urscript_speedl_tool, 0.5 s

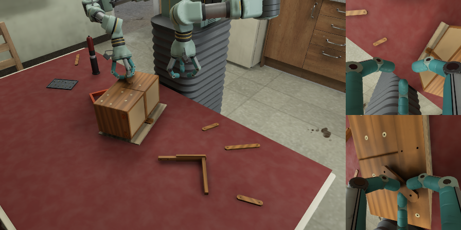R -216 657 1130, 20 89 -40, -42 45 79, 16, tips 0 -15 129, 15 6 130, -15 6 130. L 35 545 958, 1 100 1, -84 1 -54, 34, tips 0 25 132, 21 -13 133, -22 -13 133. Base. Camera 835, 0 61 79, 100 1 0

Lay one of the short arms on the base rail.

speedl(in_tool([0.000, 0.002, 0.003, 0.00, 0.00, 0.00]), a=5) # right
rq_move(254) # right
set_thumb([0.000, 0.000, 0.000]) # right
set_index([0.000, 0.000, 0.000]) # right
set_middle([0.000, 0.000, 0.000]) # right
speedl(in_tool([0.000, 0.000, 0.000, 0.00, 0.00, 0.00]), a=5) # left
rq_move(194) # left
set_thumb([0.000, 0.000, 0.000]) # left
set_index([0.000, 0.000, 0.000]) # left
set_middle([0.000, 0.000, 0.000]) # left
set_base([0.000, 0.000, 0.000])
